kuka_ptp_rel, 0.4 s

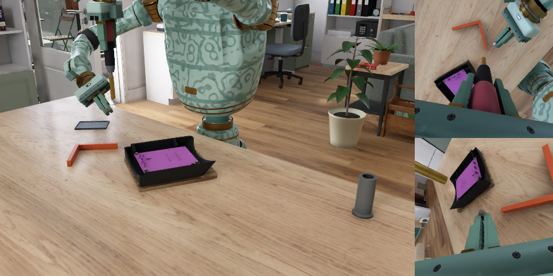R joints 64 47 -77 102 -81 43 -27, 478 -64 874, 8 84 -53, 71 -42 -56, 4. L joints 117 10 -90 80 -113 117 -38, 498 2 1093, 1 -1 -100, -94 -34 0, 34. Torso joints 291. Base. Camera 1223 1035 1284, -69 -62 -37, -66 75 0

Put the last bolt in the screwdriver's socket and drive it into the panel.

R: PTP_REL {A1 -6.49, A2 -4.07, A3 7.28, A4 -3.23, A5 6.46, A6 -1.12, A7 -27.28}
R: GRIP(0.1)
L: GRIP(24.0)
